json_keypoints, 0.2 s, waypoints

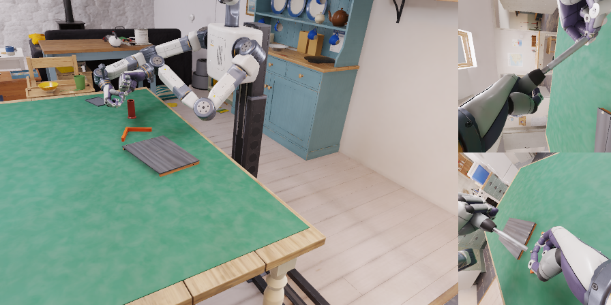R 590 -115 150, -69 66 -31, 72 57 -40, 0, tips 19 42 106, 19 54 107, 6 45 63, -10 43 56, -22 42 51. L 626 32 241, 49 59 -64, -86 46 -23, 0, tips 35 -65 103, 20 -39 66, 6 -38 66, -9 -34 61, -22 -33 58. Base. Camera 1010 1491 733, -49 -74 -46, -85 53 6
{"right": {"points": [672.2, -193.6, 187.1, 582.6, -120.2, 154.2, 597.0, -108.9, 146.2], "thumb": [19.1, 41.7, 105.7], "index": [19.0, 53.7, 107.2], "middle": [6.3, 44.9, 62.6], "ring": [-10.2, 42.6, 55.8], "little": [-21.6, 41.9, 50.7]}, "left": {"points": [567.0, -39.1, 317.0, 617.8, 36.7, 238.4, 634.9, 27.5, 243.1], "thumb": [34.6, -64.6, 102.7], "index": [20.2, -39.0, 66.1], "middle": [5.5, -38.4, 65.9], "ring": [-9.2, -34.5, 61.1], "little": [-22.1, -33.4, 57.7]}, "base": [0.0, 0.0, 0.000]}

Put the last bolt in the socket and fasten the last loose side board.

{"right": {"points": [672.6, -189.2, 195.0, 582.8, -115.9, 162.3, 597.6, -104.3, 154.1], "thumb": [19.2, 52.8, 99.6], "index": [22.9, 37.8, 93.2], "middle": [6.3, 44.3, 62.8], "ring": [-10.4, 42.8, 55.6], "little": [-21.0, 41.1, 51.3]}, "left": {"points": [567.7, -38.8, 317.2, 618.3, 37.0, 238.4, 635.4, 27.7, 243.0], "thumb": [33.9, -64.8, 101.6], "index": [21.1, -46.9, 56.3], "middle": [4.4, -46.7, 57.6], "ring": [-10.5, -43.3, 56.9], "little": [-22.1, -41.1, 49.2]}, "base": [0.0, -0.4, 0.000]}
